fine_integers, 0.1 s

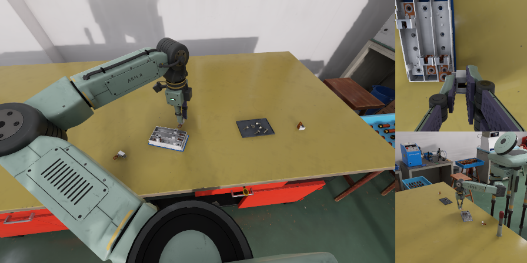R 675 10 97, 0 -1 -100, 93 -37 0, 12. Base. Camera 232 -9 540, 63 -7 -77, -11 -99 0
67480,952,9733,25918,17621,-84,1164,0,0,0

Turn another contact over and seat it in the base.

66942,2780,9691,28480,13105,-119,12,2,25,1
